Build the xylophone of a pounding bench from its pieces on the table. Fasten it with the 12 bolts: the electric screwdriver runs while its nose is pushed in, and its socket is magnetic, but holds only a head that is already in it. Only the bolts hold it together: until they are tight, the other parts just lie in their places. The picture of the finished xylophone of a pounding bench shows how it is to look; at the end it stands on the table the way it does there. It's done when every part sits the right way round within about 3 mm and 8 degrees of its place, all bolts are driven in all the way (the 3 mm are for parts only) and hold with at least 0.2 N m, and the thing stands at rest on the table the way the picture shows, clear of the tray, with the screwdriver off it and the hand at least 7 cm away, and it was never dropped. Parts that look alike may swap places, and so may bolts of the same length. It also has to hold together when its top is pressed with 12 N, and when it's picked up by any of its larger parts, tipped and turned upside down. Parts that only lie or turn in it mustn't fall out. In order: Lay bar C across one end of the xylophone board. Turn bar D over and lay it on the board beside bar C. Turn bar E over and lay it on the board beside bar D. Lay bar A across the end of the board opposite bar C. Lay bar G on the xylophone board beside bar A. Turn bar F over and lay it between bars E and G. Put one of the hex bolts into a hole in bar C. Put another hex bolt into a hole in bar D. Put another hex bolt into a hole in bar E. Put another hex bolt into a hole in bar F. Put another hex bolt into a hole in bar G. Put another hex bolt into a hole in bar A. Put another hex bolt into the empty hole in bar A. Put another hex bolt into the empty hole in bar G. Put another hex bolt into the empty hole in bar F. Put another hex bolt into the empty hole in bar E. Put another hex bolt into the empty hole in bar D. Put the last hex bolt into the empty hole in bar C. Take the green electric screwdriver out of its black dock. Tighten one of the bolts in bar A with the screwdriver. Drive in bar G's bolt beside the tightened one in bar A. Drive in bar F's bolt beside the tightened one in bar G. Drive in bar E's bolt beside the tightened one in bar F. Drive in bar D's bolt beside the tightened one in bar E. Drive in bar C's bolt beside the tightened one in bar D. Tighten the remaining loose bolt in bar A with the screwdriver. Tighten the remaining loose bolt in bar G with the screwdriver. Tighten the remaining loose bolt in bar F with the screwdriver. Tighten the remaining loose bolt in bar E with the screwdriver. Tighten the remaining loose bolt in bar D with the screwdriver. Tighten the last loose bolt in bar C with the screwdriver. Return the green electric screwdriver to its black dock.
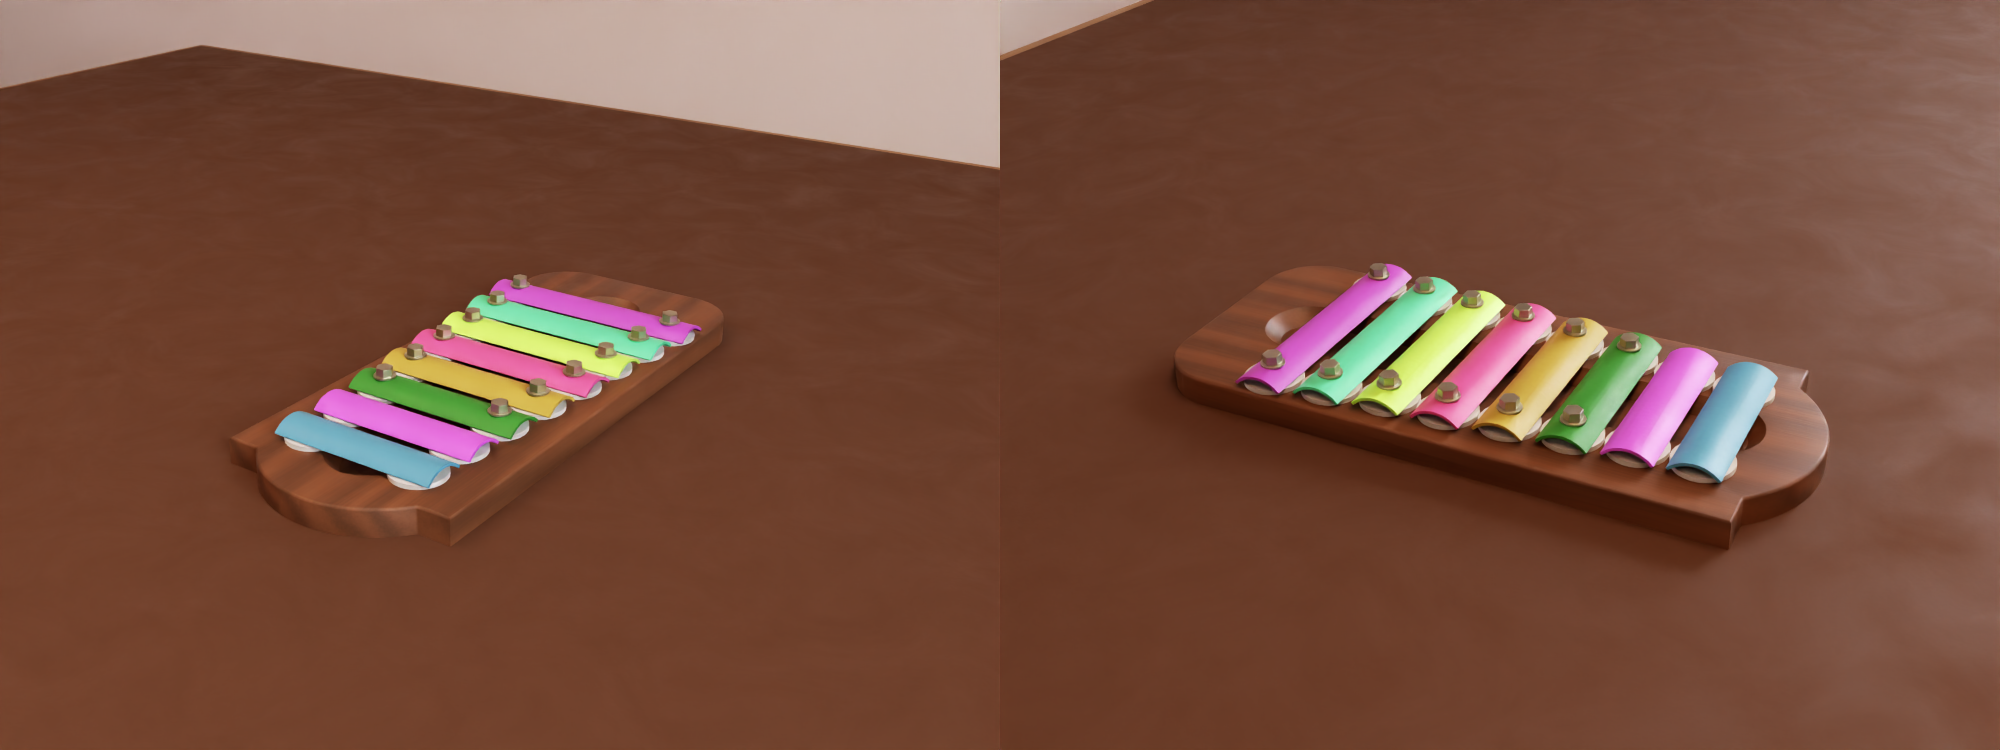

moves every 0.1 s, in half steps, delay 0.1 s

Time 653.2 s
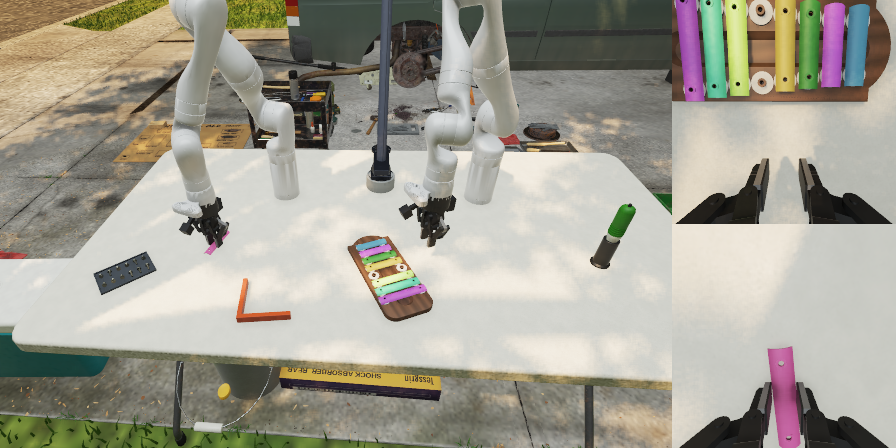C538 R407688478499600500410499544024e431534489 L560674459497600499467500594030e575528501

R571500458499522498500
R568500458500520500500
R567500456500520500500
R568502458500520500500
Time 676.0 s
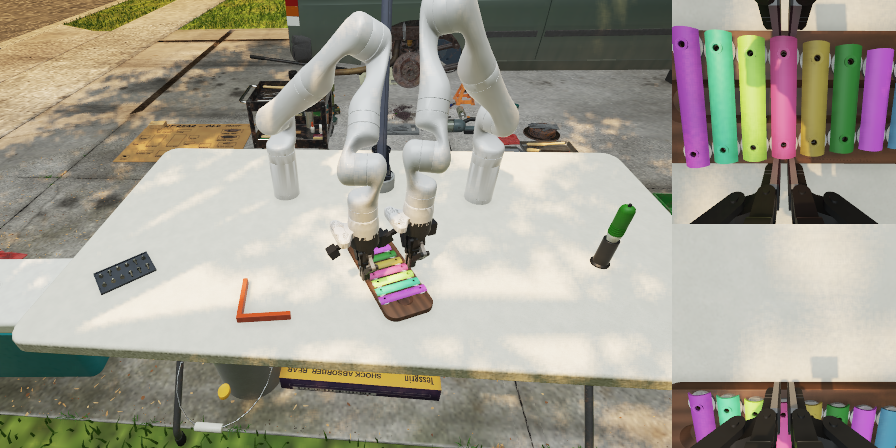C538 R516684436503600501468500595006e518553496 L547684447497600499467500594007e562540491

R500500500 L500498500
R496500497 L504498500
R492500497 L508498503
R489494496500500500512 L509496505500500500512
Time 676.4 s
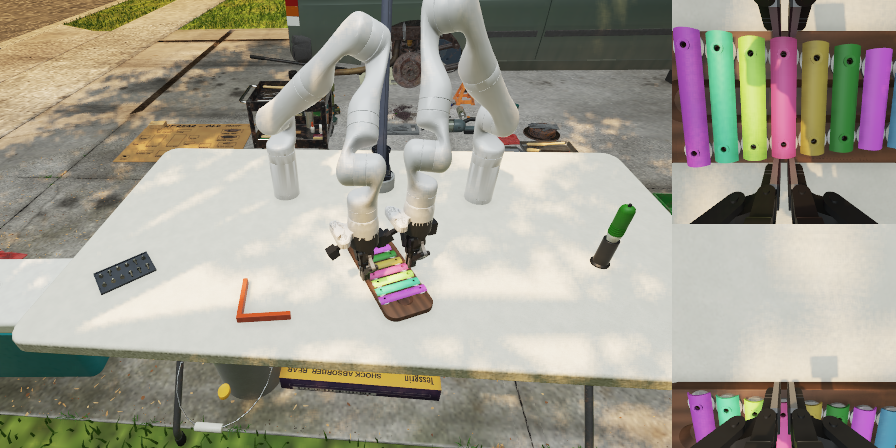C538 R516684436504600501467500595006e517553496 L547684447497600499467500594007e563539491

R492484497 L506486504
R494474496500500500524 L507476501500500500523
R494472496 L507470501
R495476498 L505474502
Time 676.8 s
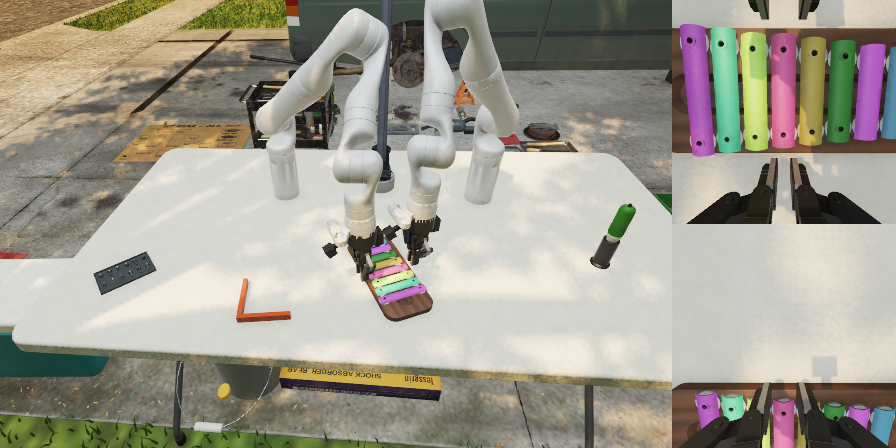C538 R514681436504600501467500595031e516552496 L549681448496600499467500594024e565537493

hold
hold
hold
hold
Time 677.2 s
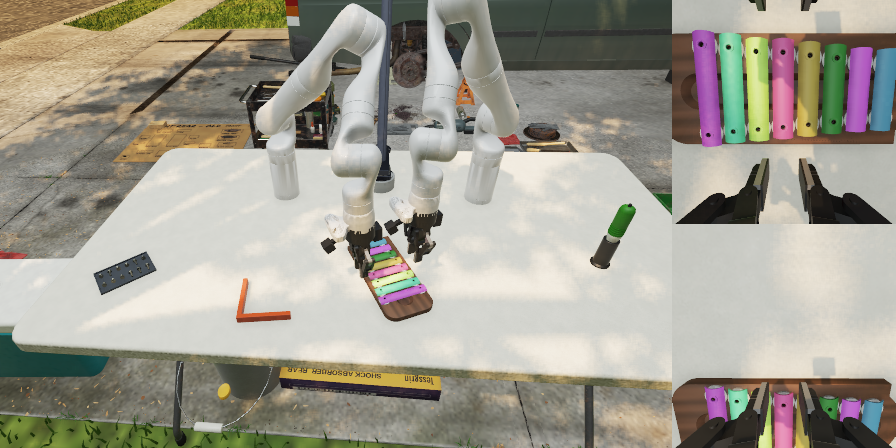C538 R513678435504600501467500594030e515550497 L550678448496600499467500594030e567535495

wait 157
R500494500 L502494499
R500482500 L504484498
R487472500500496500503e492486511 L514476497
R462470505500488500503 L536476496
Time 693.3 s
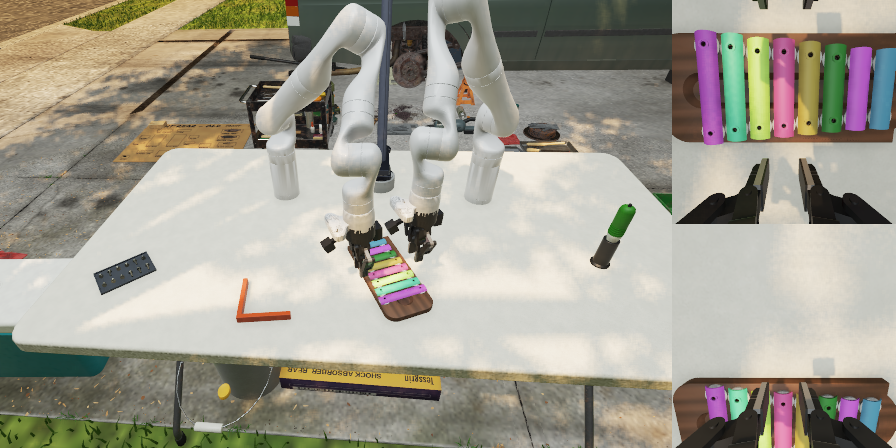C538 R513677435504600501467500595030e514549497 L550677448497600499467500594030e567534495

R434476510502478499492 L562478494502500499500
R415484513501472497500 L582480491501500497500
R401492515501468497488 L591486491
R401494517501466497500 L597490488
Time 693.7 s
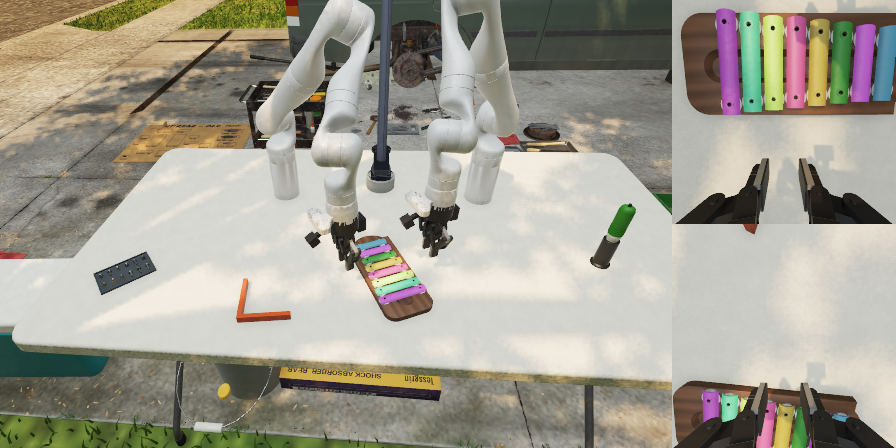C538 R503672436504600502457500590033e507543497 L559672447497600499467500594030e575530496

R400494518502466499500 L595490489502500499500e554486482
R401496515502466499500 L595492489501500497500
R398498515502468499500e442484482 L596492491501500497500
R398498515500468500500 L597492488501500497500
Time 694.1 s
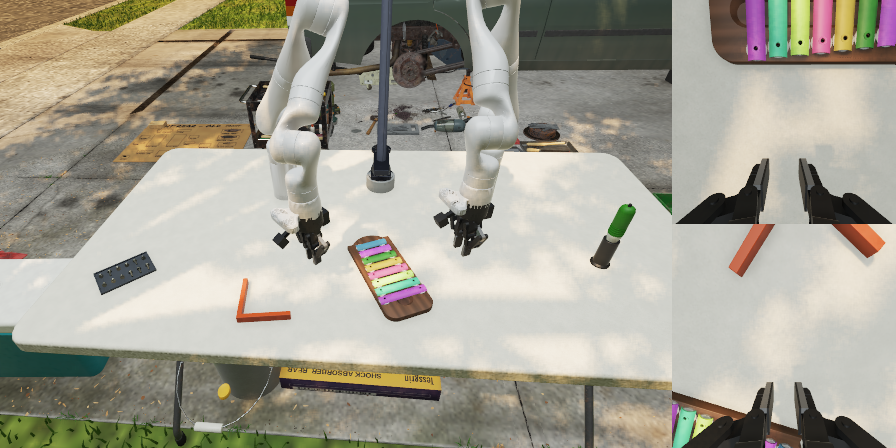C538 R483671440505600504436500577021e492537493 L579670445498600500467499595030e586527493

R399498516500466500497 L590490489
R401500515502466499500 L579490492501500497500
R401500515502466499496 L564492493
R399500516502466499500 L544494494
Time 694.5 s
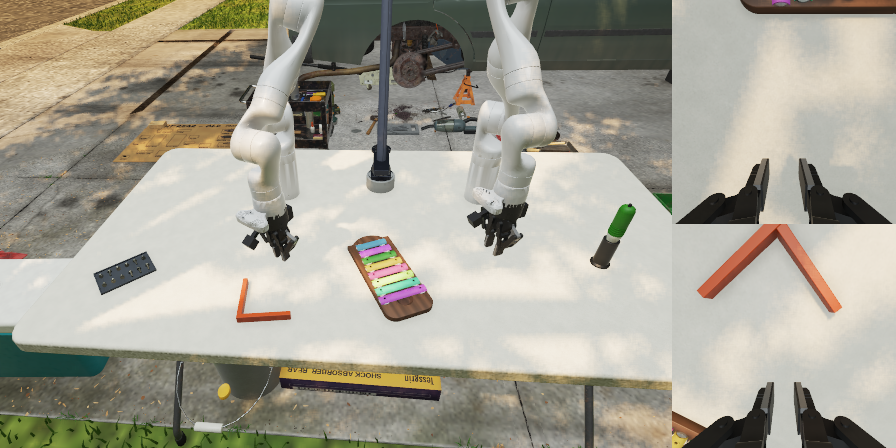C538 R459670444504600506417500556018e479535490 L600668442499600500468499595030e594526490

R397500517502468499500 L527496496
R397500517502468499500e444500485
R399500516500466500500 L504500498
R399502516503466501503
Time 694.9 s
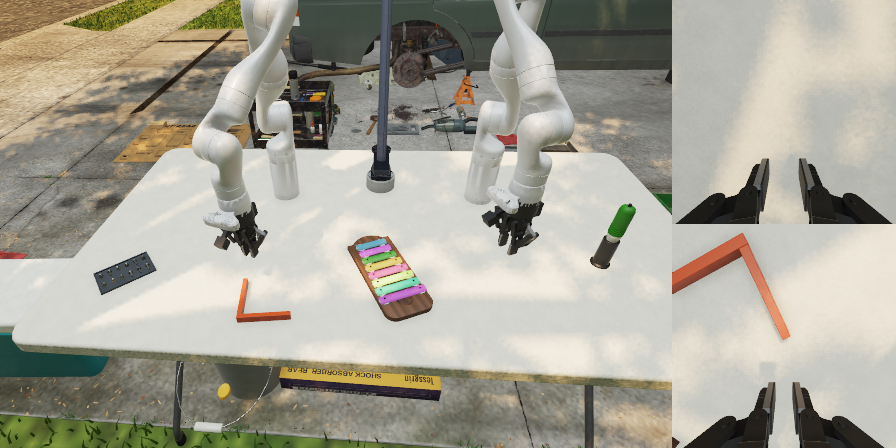C538 R437670447503600508406501535017e466534486 L607667442499600500467500595030e597525490

R397502517503468501500
R398500515503468501500
R399500516502466499493
R401502515502466499500
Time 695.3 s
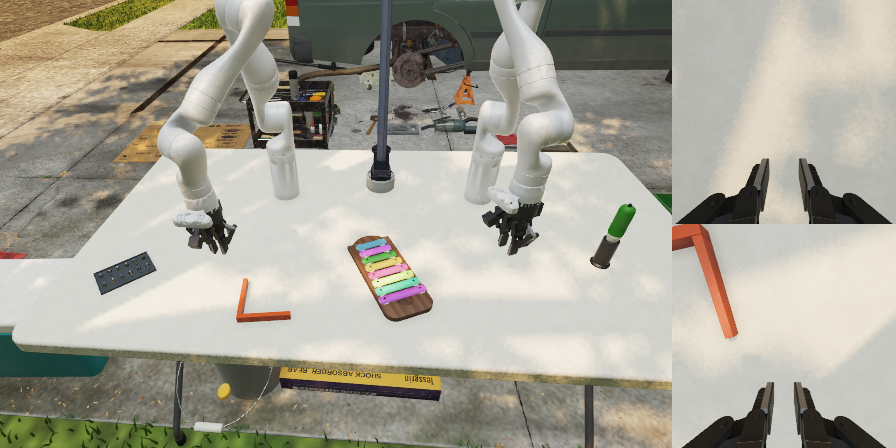C538 R416671451501600510401500511020e453535484 L607667441500600500467500595030e597525489

R399506516501468502500
R402508515501468502500
R401510515501466502500e440518492
R400514518502466499500
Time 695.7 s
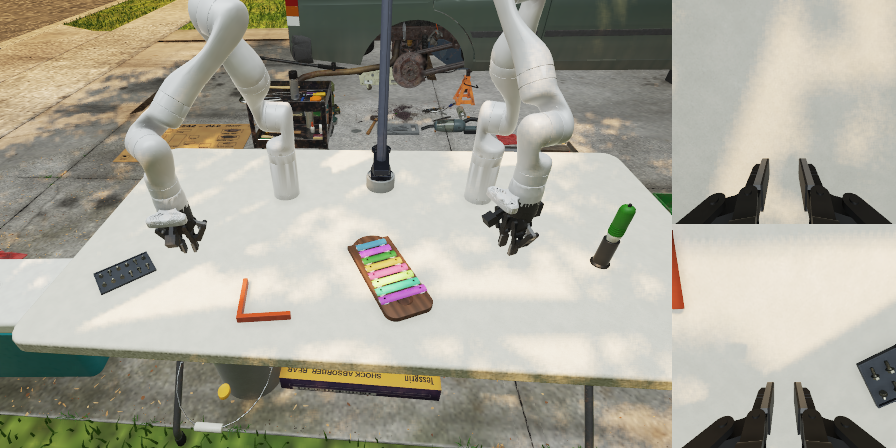C538 R395672454498599511401500486015e439537482 L607667441500600500467500595030e597525489

R401518515500468500500
R401524515501468502500
R406526513501470502500
R415526513501472502500
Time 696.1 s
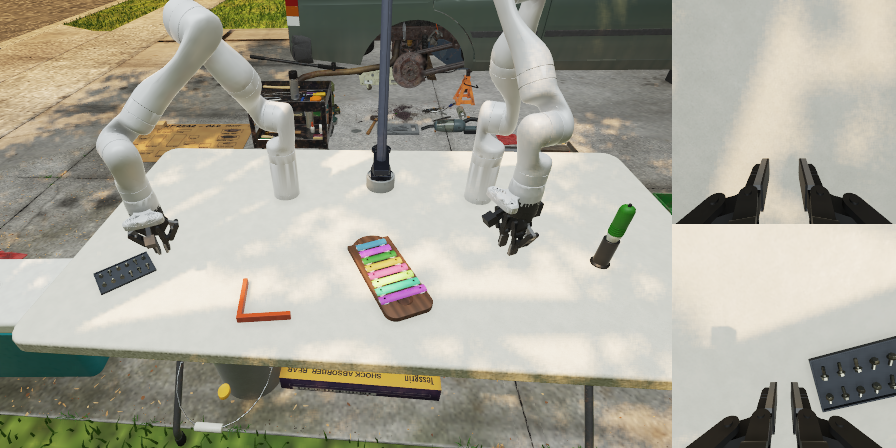C538 R374675457496599511407500462014e425542481 L607667441500600500467500595030e597525489

R432522511500478500503
R453516508500484500503
R471510505501490502503
R488504499499496503496
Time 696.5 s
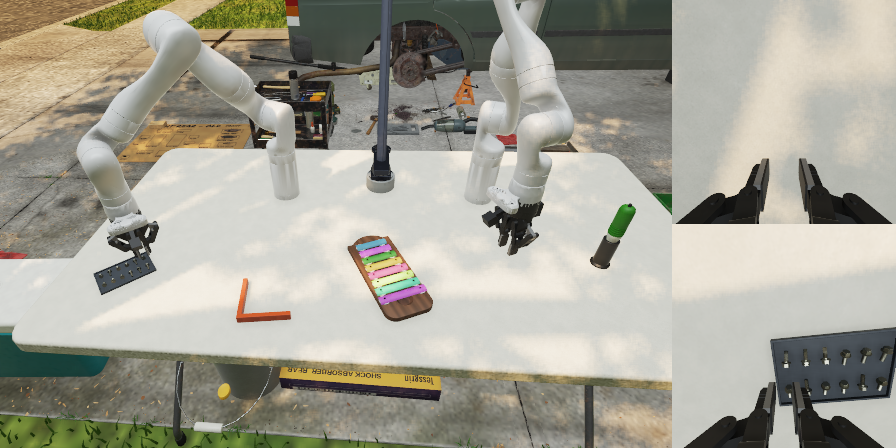C538 R359680460494599511415501447017e413547481 L607667441500600500467500595030e597525489

hold
R501500502500500500500
R500498500
hold
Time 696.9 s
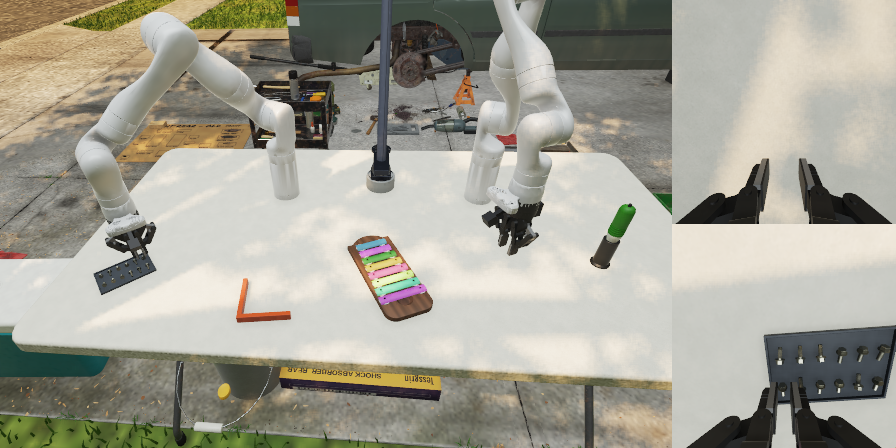C538 R358681460493599511416500446012e412547481 L607667441500600500467500595030e597525489

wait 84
R501504502
R499512503500498500500e501506493
R500518504500494500500
R501520502500494500500
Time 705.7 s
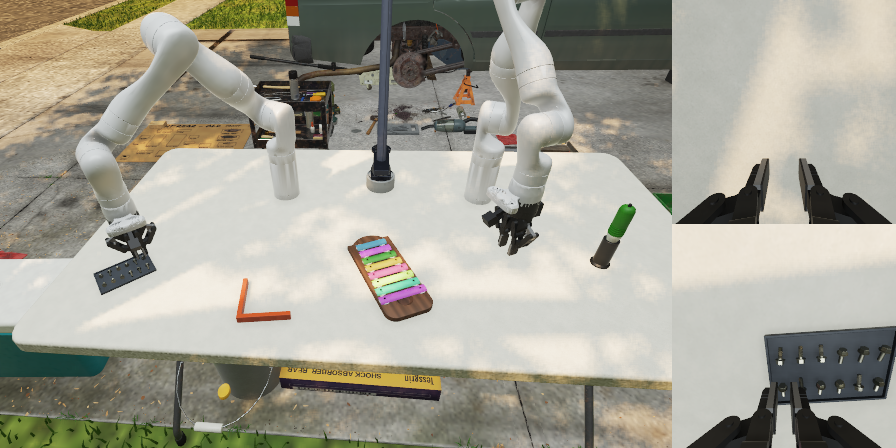C538 R358681460493599511416500445012e412548481 L607667441500600500467500595030e597525489

R500516500500496500500
R499512503
R499506503
R500506500
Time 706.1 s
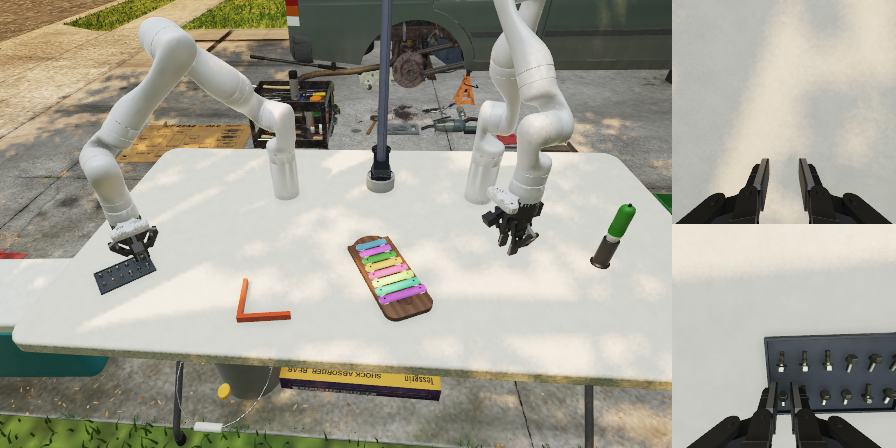C538 R358685460493599511418500443012e411549480 L607667441500600500467500595030e597525489

R502508499
R500508500
R500506500
R500508500
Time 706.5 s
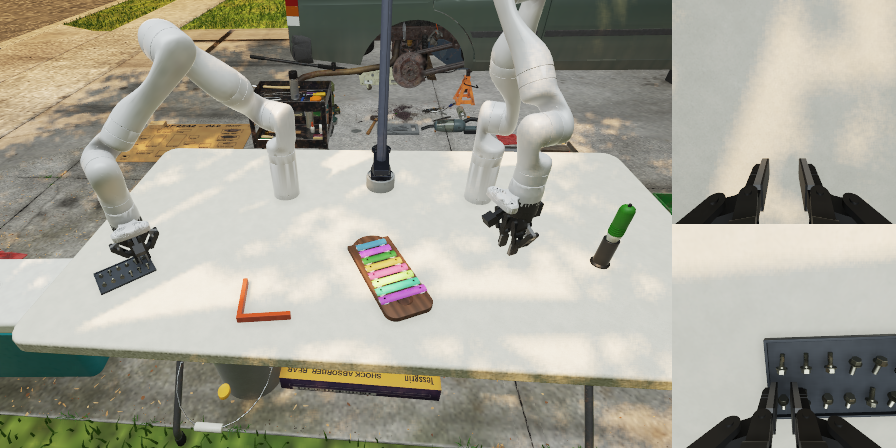C538 R358686460493599511418500443012e411550479 L607667441500600500467500595030e597525489

R501508502
hold
R504504503500500500495
hold
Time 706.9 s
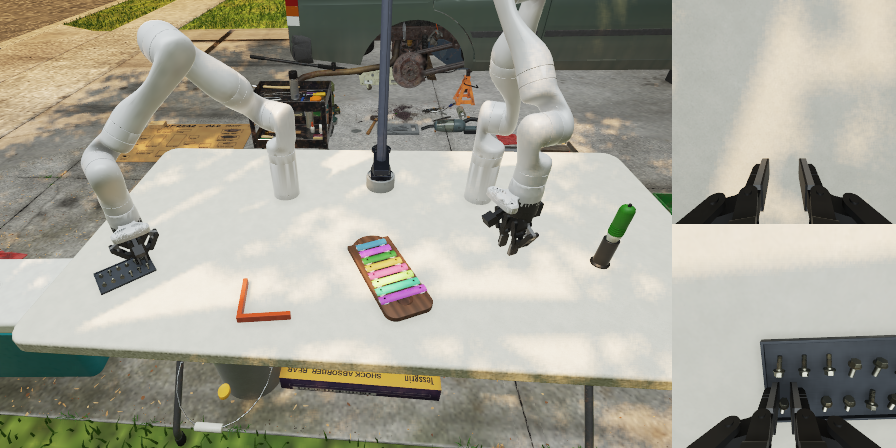C538 R358687460492599510418500443012e410550479 L607667441500600500467500595030e597525489

hold
hold
R504504503502500499497
hold
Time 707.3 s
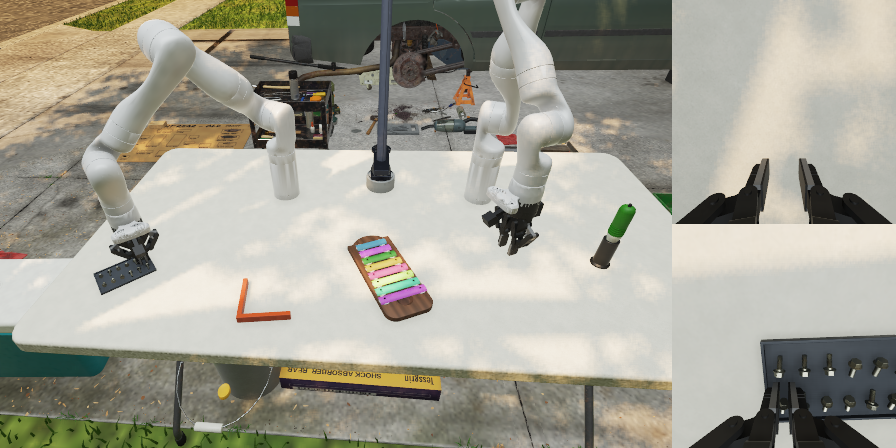C538 R358687460492599510418499443008e410550479 L607667441500600500467500595030e597525489

hold
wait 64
R504496503
R504482503
R517464498499494498500
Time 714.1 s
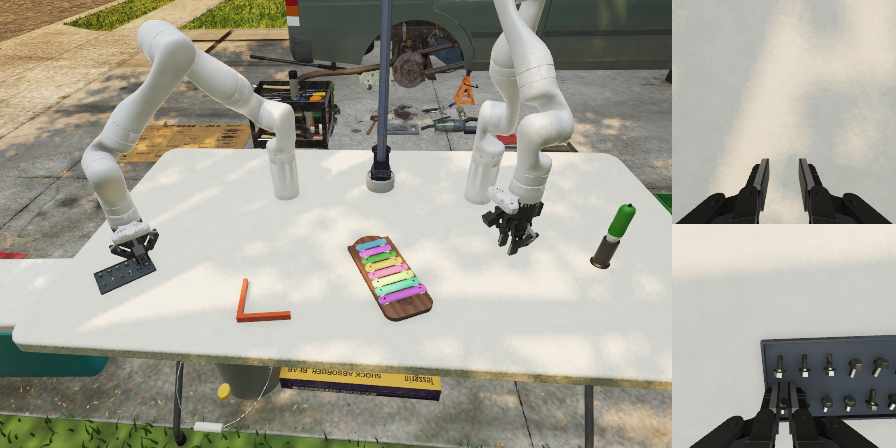C538 R358687460492599511418500443008e411550479 L607667441500600500467500595030e597525489

R538454490497486499500
R565452483497476499500
R587456482499470498500
R595460480499468498500
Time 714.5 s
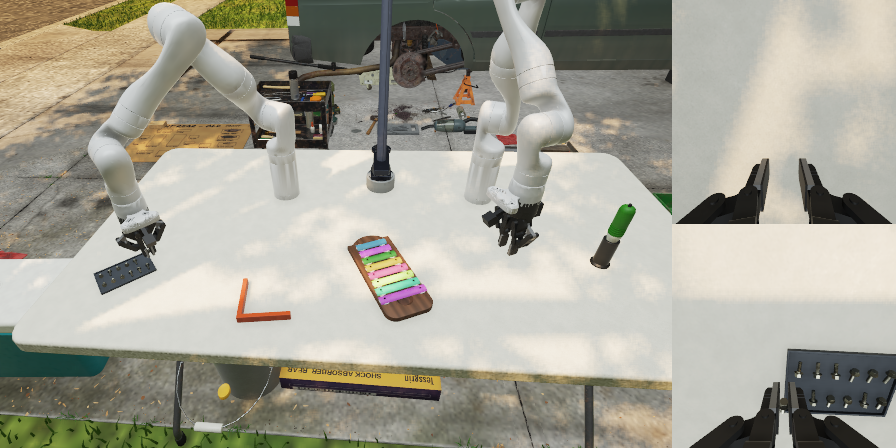C538 R368678458492599508426499433008e417543484 L607667441500600500467500595030e597525489

R600468482499466498500
R602476481497464499500e561466524
R604484480499464498500
R604490480498464496500
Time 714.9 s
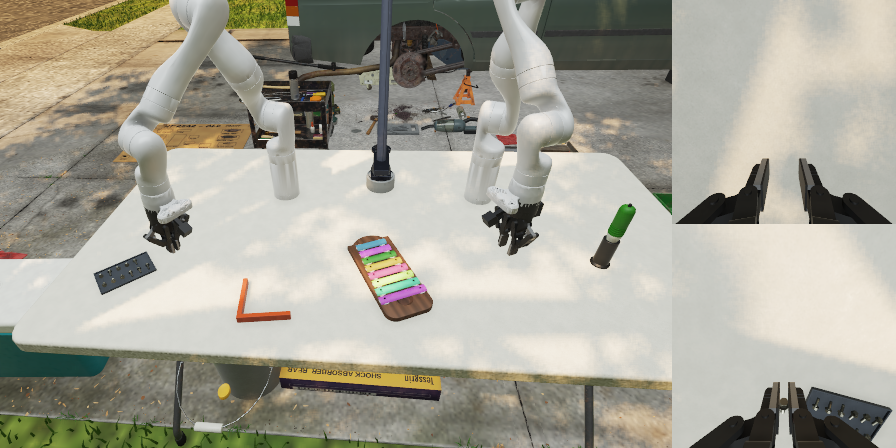C538 R389672454491600504445499417008e429534490 L607667441500600500467500595030e597525489

R606494479498466496500
R604496480497466495500
R608498480496466493500
R604500480495470489500
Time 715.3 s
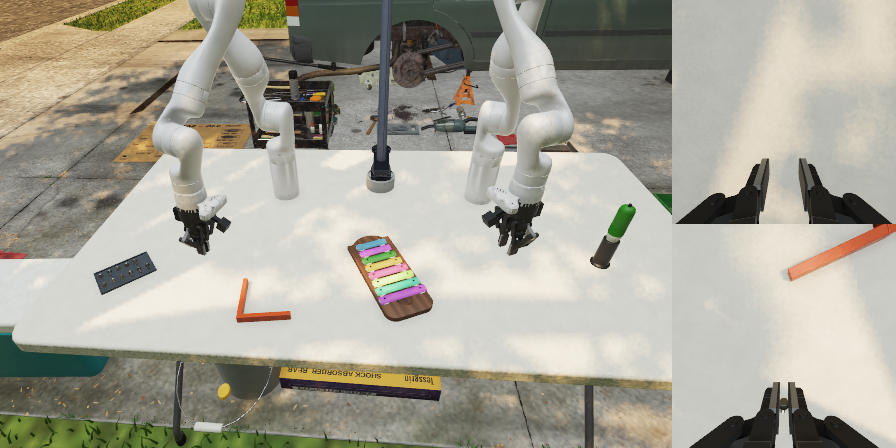C538 R411670450493600501468499405008e438530493 L607667441500600500467500595030e597525489

R607500477495472485500
R604500480496476482500
R606500479494478478500e497498504
R604502480492480475500
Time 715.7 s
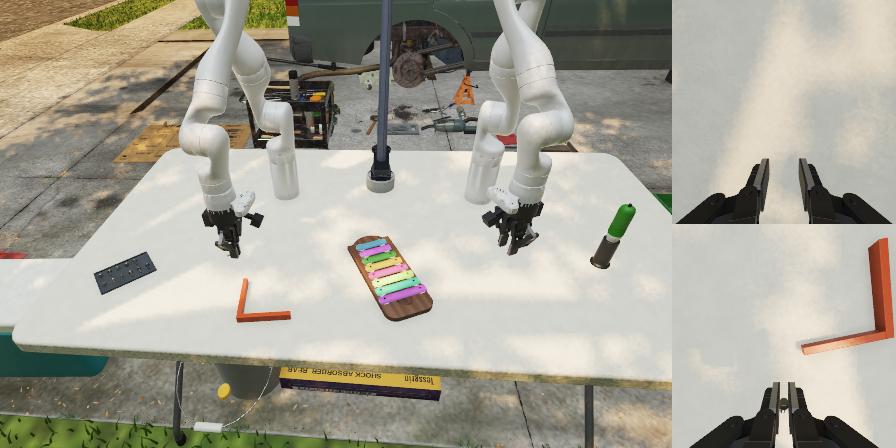C538 R433670446504600497487498401008e441528495 L607667441500600500467500595030e597525489

R606502479492482470500
R604502480493484468500
R606500479495486467500
R604498480497486466500
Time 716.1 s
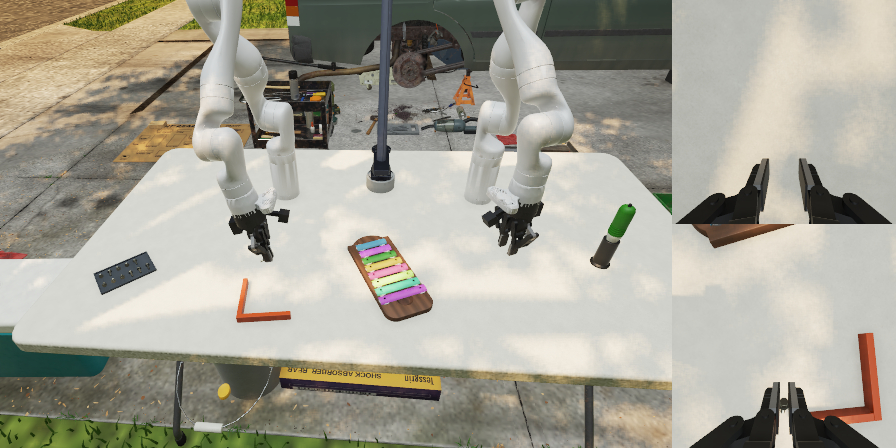C538 R456671442524597494499494400008e437529494 L607667441500600500467500595030e597525489

R607496481497486466500
R606498479497486466500e464534462
R607500478499486467500
R604502476499486467500
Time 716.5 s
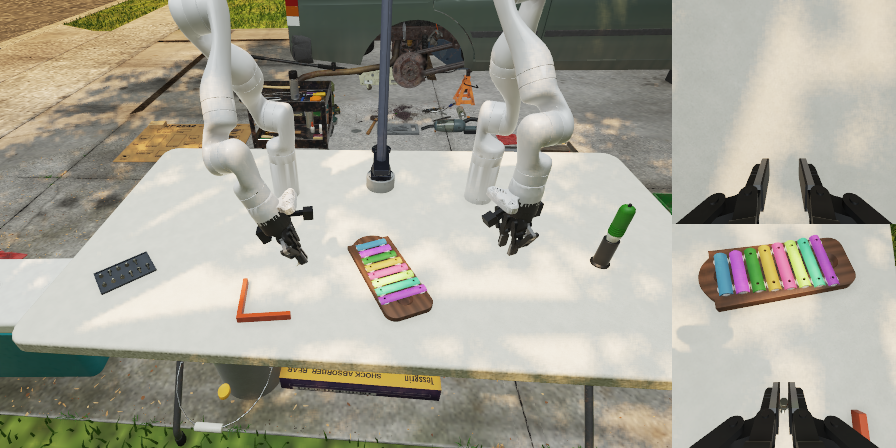C538 R478670438546589496508491401008e430535488 L607667441500600500467500595030e597525489

R605500477501486466500
R603500478502488468500
R605498477504488467500
R606498479504488467500
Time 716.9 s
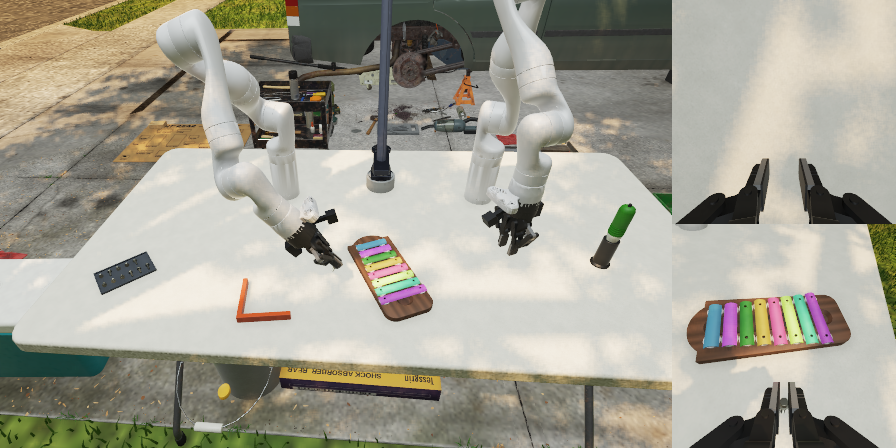C538 R500670434564577503516490402008e424546476 L607667441500600500467500595030e597525489

R603498483506488468500
R605500482507488470500
R607502481507488470500
R607504481509488469500e525596434
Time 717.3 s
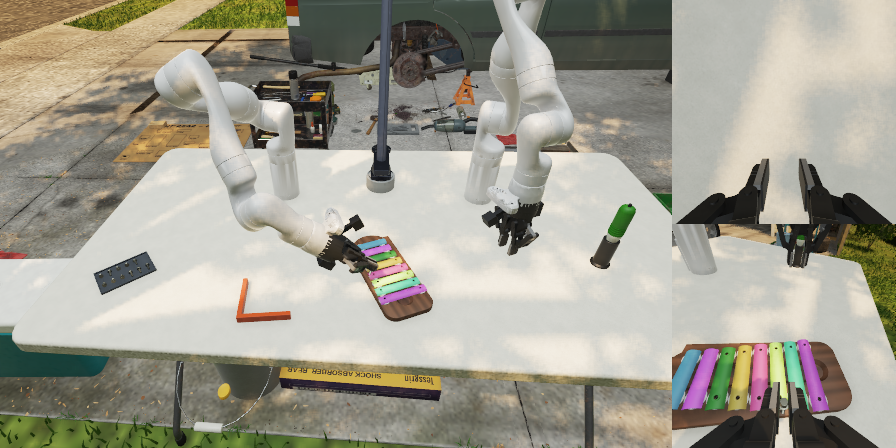C538 R522669430579560513523490403008e422563463 L607667441500600500467500595030e597525490

R604504480510488471500
R596510482509488473500
R585516487510490475500
R558524491507494483500
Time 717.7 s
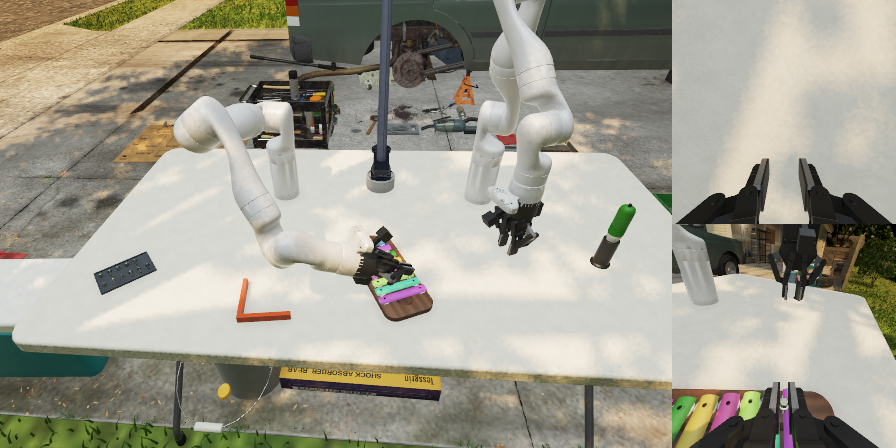C538 R543671426587542524530491405008e430583450 L607667441500600500467500595030e597525490

R528528493503498492500
R507522496
R499516498
R500506500
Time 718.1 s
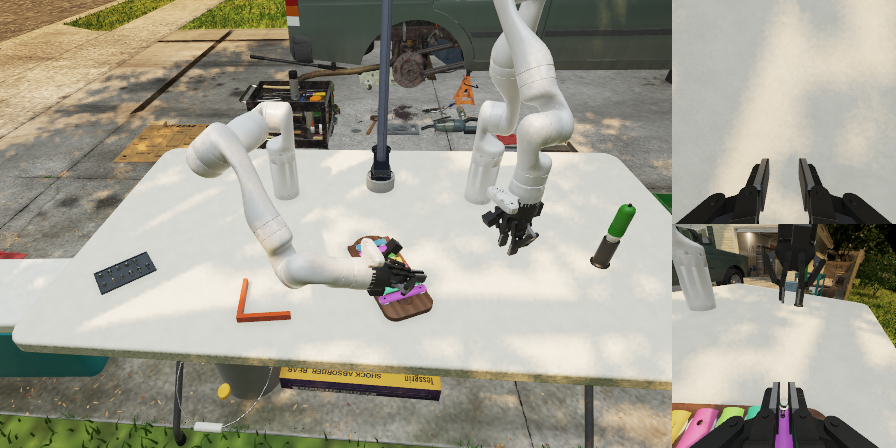C538 R549676425589537527532492406008e434595445 L607667441500600500467500595030e597525489

hold
hold
hold
hold
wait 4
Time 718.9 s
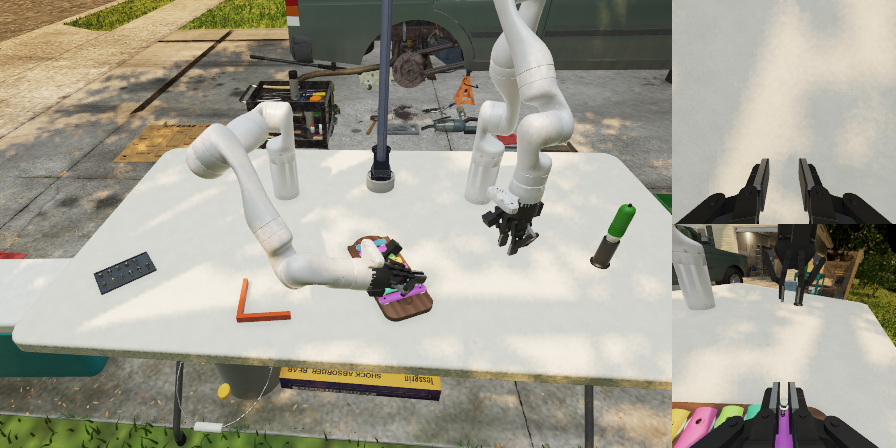C538 R549676425589537527532492405008e434596445 L607667441500600500467500595030e597525489

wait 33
R500502500501500497500
R502504499
R502506499
R502504499
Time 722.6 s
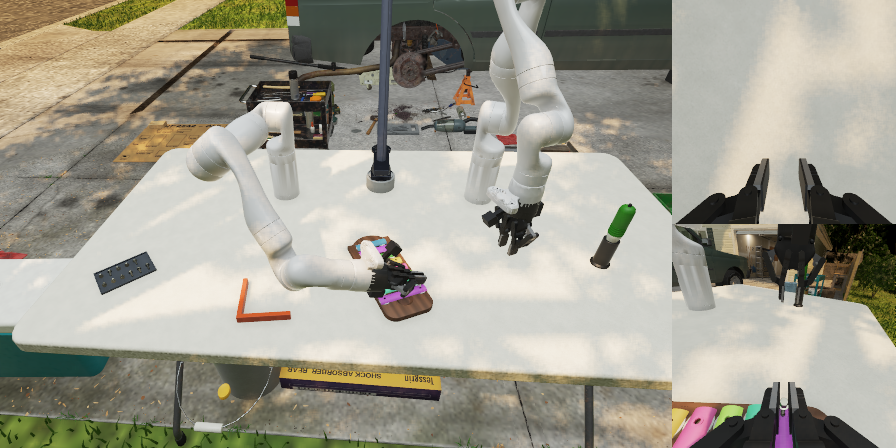C538 R549676425589536527532492405008e434597445 L607667441500600500467500595030e597525489

R501506502
R498506501
hold
R500502500
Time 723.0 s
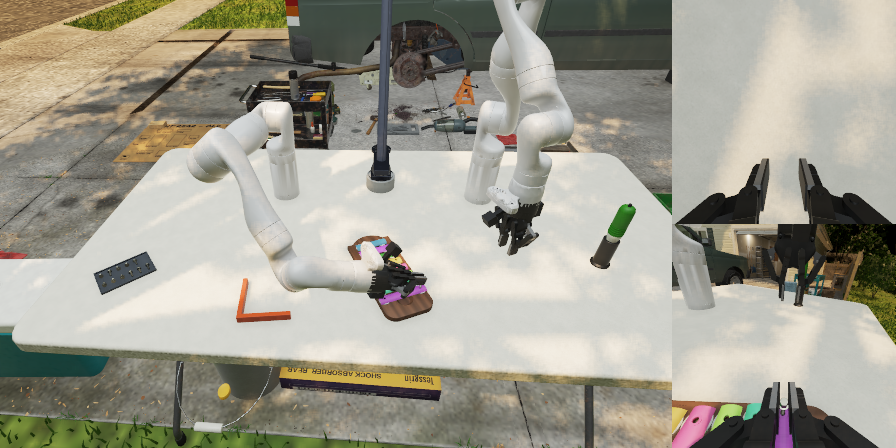C538 R549677425589536527532492405008e434598444 L607667441500600500467500595030e597525489

R500502500
R500504500
R500504500
R500504500
R500504500
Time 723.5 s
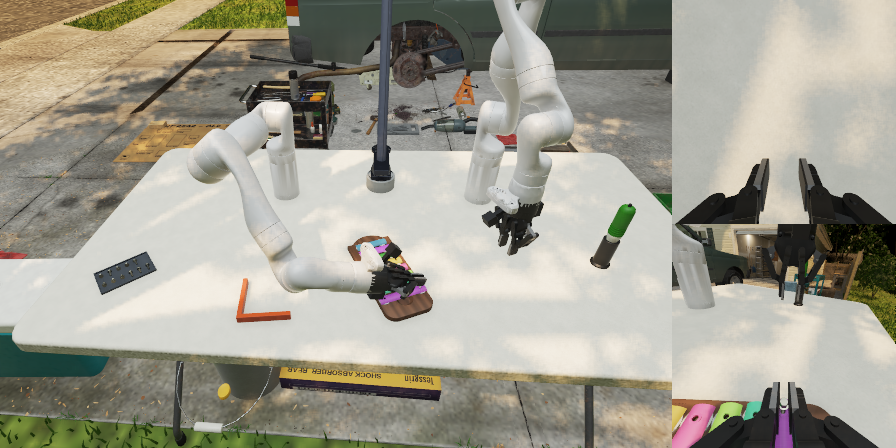C538 R549678425590536527532492405008e434598444 L607667441500600500467500595030e597525489

hold
hold
R500500500
hold
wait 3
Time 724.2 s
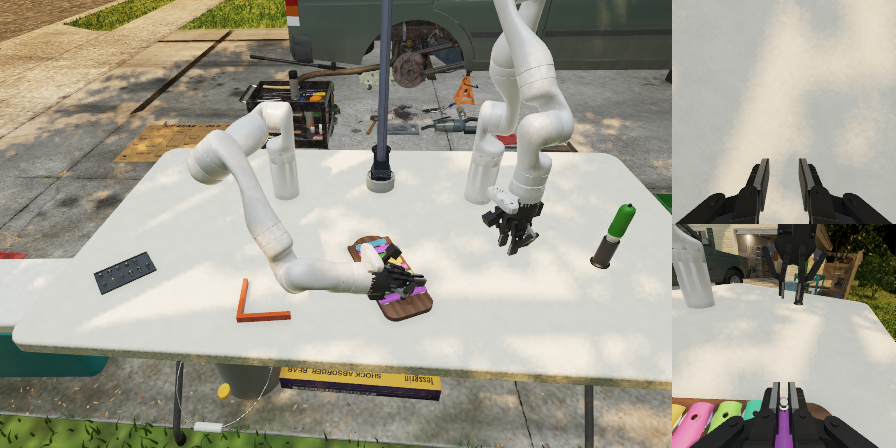C538 R549679425590536527532492405008e434599444 L607667441500600500467500595030e597525489

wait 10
R500502500
hold
R500504500
R500506500
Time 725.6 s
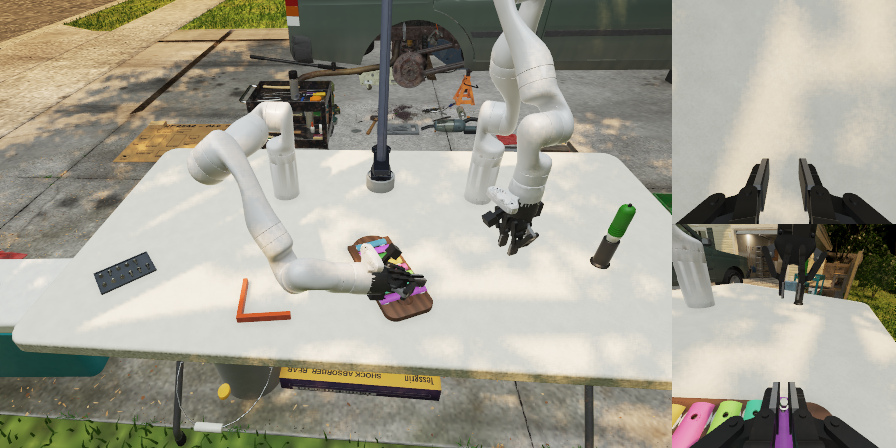C538 R549679425589536527532492405008e434599444 L607667441500600500467500595030e597525489

R500506500
R500504500
hold
R500502500
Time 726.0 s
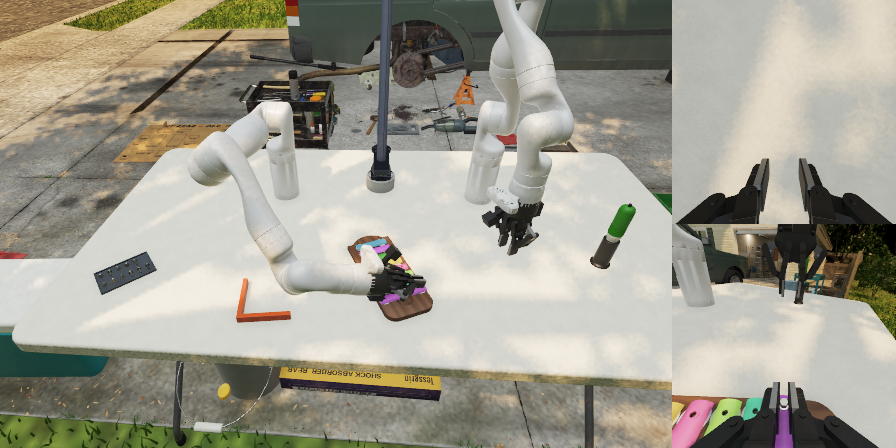C538 R549680425590536527532492405008e434600444 L607667441500600500467500595030e597525489

R500504500
R500506500
hold
hold
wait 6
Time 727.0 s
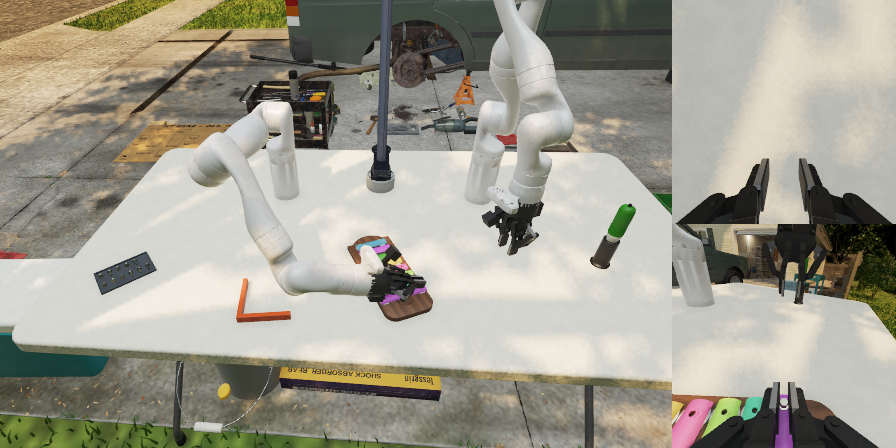C538 R549680425590535527532492405008e434600444 L607667441500600500467500595030e597525489

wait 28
R500504500500500500507
hold
hold
hold
hold
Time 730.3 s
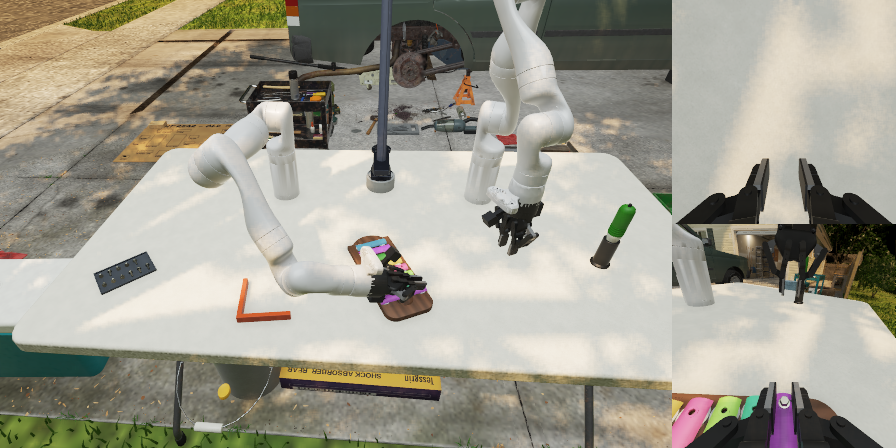C538 R549681425590535527532492405015e434601444 L607667441500600500467500595030e597525489

hold
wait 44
R500490500
R498478501
R481466503495506512500
